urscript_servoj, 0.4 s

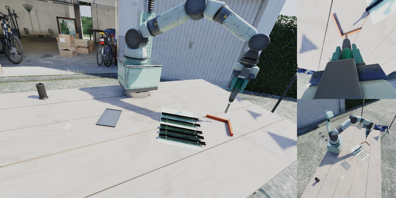R joints -42 54 -10 64 8 63 88, 496 340 222, 0 -1 -100, -83 -56 1, 34. Camera 861 -373 451, -77 43 -47, 43 90 11
servoj([-0.7289, 0.9461, -0.1704, 1.1237, 0.1462, 1.0930, 1.5404])
rq_move(163)

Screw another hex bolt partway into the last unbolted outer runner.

servoj([-0.7309, 0.9769, -0.1678, 1.1012, 0.1487, 1.0841, 1.5448])
rq_move(254)
